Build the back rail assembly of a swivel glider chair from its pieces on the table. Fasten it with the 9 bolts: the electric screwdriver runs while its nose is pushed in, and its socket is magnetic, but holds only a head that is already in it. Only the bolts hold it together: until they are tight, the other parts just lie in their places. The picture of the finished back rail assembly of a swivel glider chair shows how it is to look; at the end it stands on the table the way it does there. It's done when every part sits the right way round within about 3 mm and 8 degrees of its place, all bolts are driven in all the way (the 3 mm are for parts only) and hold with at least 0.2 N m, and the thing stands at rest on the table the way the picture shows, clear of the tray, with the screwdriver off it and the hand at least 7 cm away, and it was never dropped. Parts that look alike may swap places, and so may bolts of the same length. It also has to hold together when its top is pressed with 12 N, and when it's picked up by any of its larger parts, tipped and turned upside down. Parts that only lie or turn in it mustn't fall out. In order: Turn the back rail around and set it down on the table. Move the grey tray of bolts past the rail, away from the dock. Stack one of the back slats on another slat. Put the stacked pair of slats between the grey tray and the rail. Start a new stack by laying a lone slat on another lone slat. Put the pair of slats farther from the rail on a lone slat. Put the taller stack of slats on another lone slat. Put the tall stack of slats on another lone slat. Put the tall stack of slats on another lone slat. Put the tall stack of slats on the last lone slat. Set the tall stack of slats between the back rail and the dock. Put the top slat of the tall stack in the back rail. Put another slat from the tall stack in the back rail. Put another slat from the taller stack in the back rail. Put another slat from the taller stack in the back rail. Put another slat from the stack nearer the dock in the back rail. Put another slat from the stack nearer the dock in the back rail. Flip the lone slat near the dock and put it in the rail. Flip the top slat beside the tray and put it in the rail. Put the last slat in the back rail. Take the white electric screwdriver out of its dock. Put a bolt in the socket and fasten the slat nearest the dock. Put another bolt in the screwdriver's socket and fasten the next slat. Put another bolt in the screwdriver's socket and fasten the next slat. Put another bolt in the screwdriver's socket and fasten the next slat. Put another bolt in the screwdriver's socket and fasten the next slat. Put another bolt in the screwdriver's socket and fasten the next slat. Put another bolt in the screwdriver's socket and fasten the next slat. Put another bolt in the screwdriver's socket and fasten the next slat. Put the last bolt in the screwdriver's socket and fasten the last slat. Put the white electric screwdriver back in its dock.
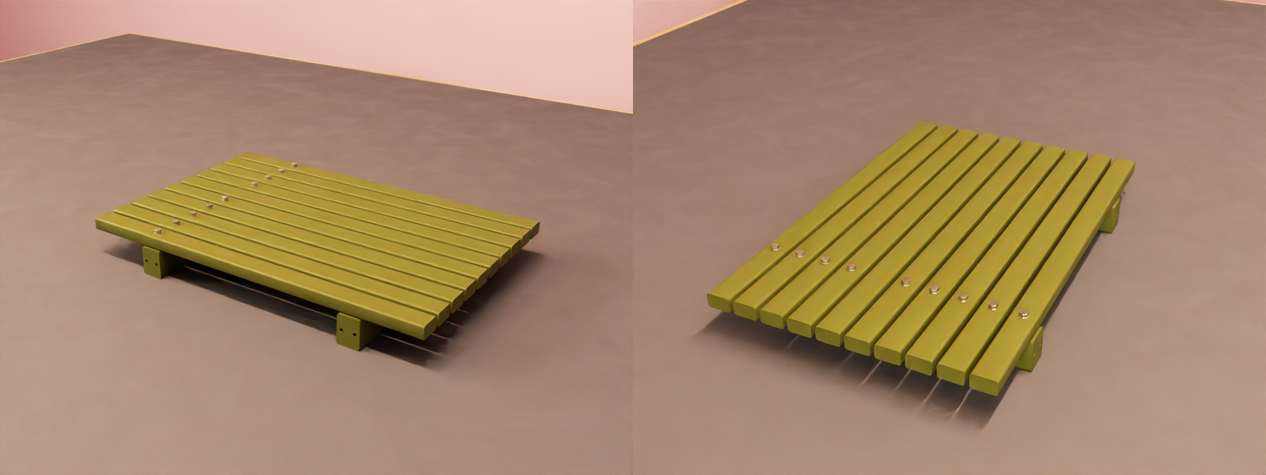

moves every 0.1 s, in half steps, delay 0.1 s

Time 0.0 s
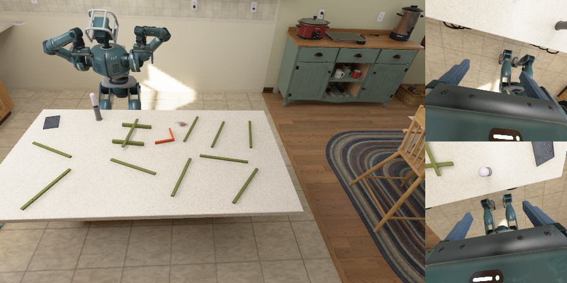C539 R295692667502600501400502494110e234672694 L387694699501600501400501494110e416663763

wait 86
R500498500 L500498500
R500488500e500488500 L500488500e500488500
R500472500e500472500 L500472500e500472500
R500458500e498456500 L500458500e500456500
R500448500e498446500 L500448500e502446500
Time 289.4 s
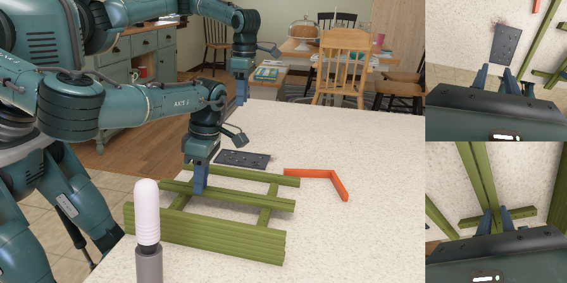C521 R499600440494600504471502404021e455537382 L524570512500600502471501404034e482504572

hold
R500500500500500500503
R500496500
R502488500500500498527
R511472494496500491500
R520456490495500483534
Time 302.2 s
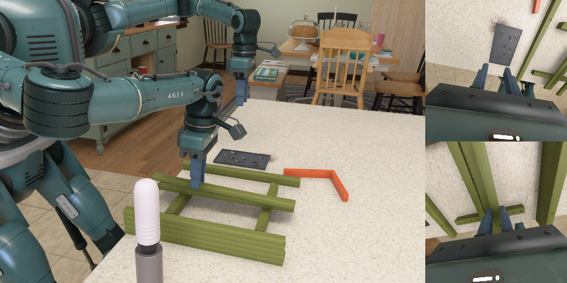C521 R498596435495600503471502404017e453535377 L524570512500600502471502404034e482505572

R502512500
R500506500e502496500
R500504498
R497502496500500502500
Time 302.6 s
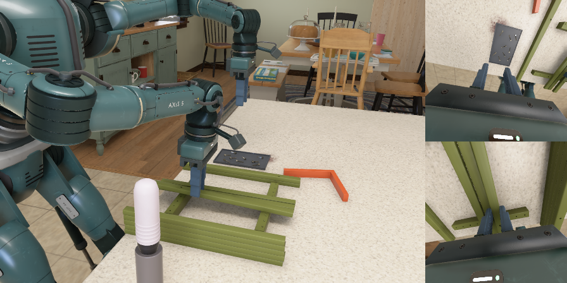C521 R498600436495600503471502404017e453536378 L524570512500600502471502404034e482506572

R497502495501500504500
R498502492
hold
hold
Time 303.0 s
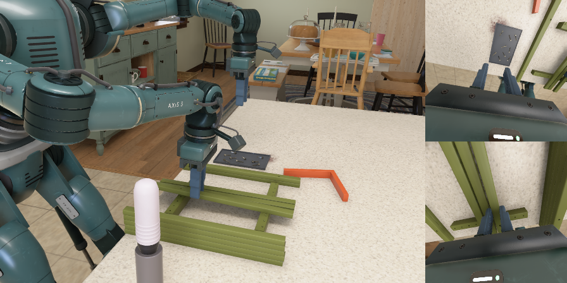C521 R498600435495600503471502404017e453536377 L524570512500600502471501404034e482506572

R500502500501502504500
R501500504
R503500505
R503500505
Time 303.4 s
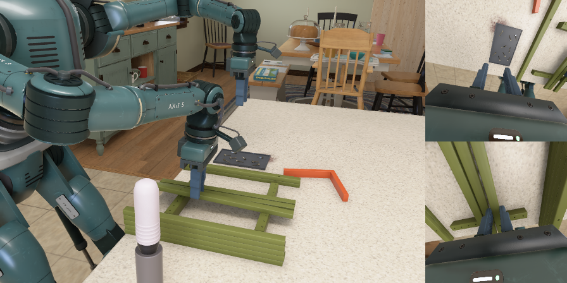C521 R498600435494600504471502404017e453536377 L524570512500600502471501404034e482506572

R502500500
R501500494
hold
R501500496
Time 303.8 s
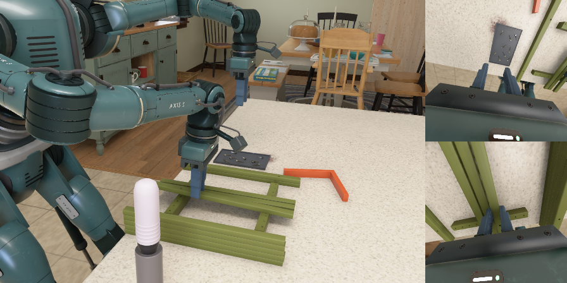C521 R498600435494600504471502404017e453536378 L524570512500600502471501404034e482506572

R502500500500502502500
R505500503
hold
hold
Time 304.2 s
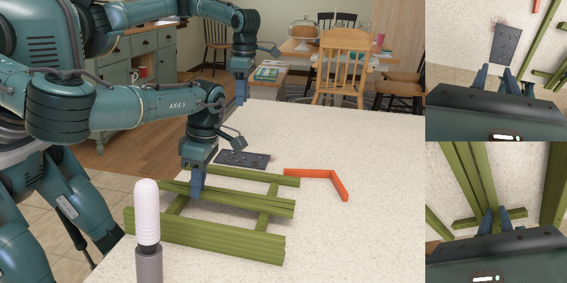C521 R498600435493600504470502404017e453536378 L524570512500600502471502404034e482506572

R500500498
hold
hold
R500500500500500500515
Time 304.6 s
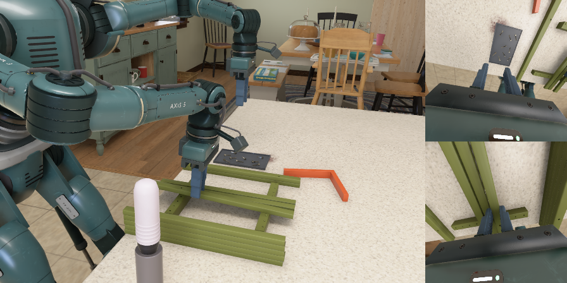C521 R498600435493600504471502404017e453536378 L524570512500600502471501404034e482506572

R500502500500500500504
hold
hold
R500500500500500500504
